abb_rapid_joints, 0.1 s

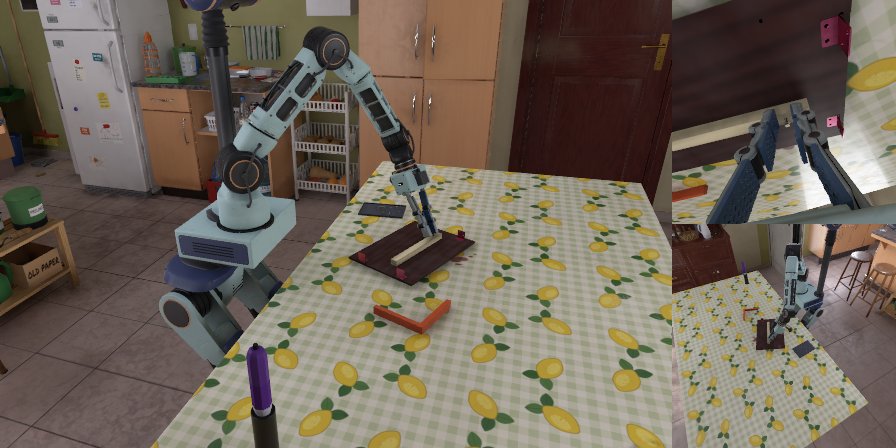R joints -41 37 8 109 -56 40 -62, 464 289 47, 43 -20 -88, 42 91 -1, 19. Torso joints 278. Base. Camera 677 -1083 726, -31 85 -43, 94 33 -3
MoveAbsJ [-41.3,36.8,8.3,108.9,-55.7,39.9,-62.4], vmax, fine, tool0;
g_MoveTo 19.3;
Set_torso [278.2];
Set_base [0.0,0.0,0.0];

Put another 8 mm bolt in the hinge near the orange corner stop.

MoveAbsJ [-41.1,36.2,8.5,109.0,-55.4,40.3,-62.8], vmax, fine, tool0;
g_MoveTo 20.9;
Set_base [0.1,0.1,0.0];
